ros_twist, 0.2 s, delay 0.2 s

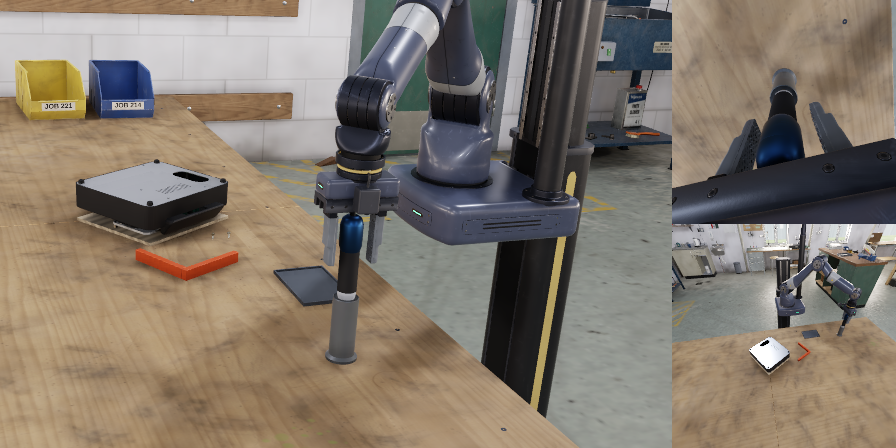R 461 420 167, 1 0 -100, -100 1 -1, 56. Base. Camera 997 1579 664, -38 -86 -33, -92 38 8

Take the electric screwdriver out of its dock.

twist: {linear: {x: -0.002, y: 0.001, z: 0.000}, angular: {x: 0.00, y: 0.00, z: 0.00}}
gripper: {position: 0.016}
cmd_vel: {linear: {x: 0.000, y: 0.000}, angular: {z: 0.00}}
